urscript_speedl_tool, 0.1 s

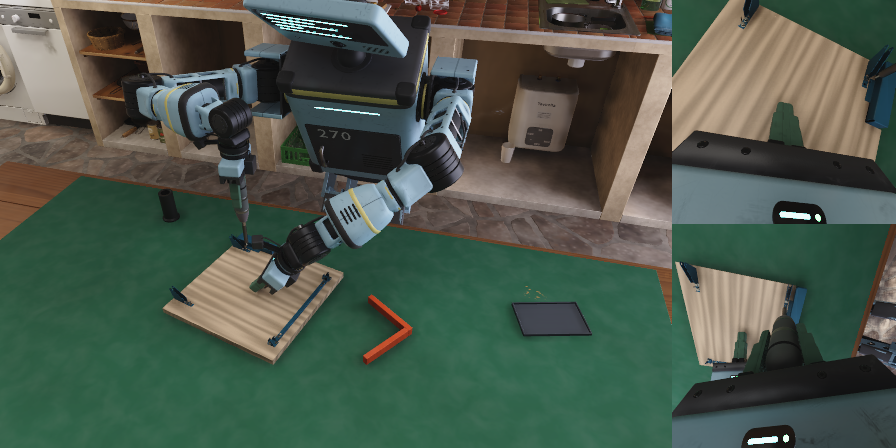R -239 706 1037, -3 100 1, 10 0 99, 35. L -198 859 896, -64 74 18, 28 1 96, 0. Base. Camera 889, -1 60 80, 100 1 0

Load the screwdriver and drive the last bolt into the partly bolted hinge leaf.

speedl(in_tool([-0.011, 0.004, 0.008, 0.00, 0.00, 0.00]), a=5) # right
rq_move(197) # right
speedl(in_tool([0.000, 0.000, 0.000, 0.00, 0.00, 0.00]), a=5) # left
rq_move(255) # left
set_base([0.000, 0.000, 0.00])
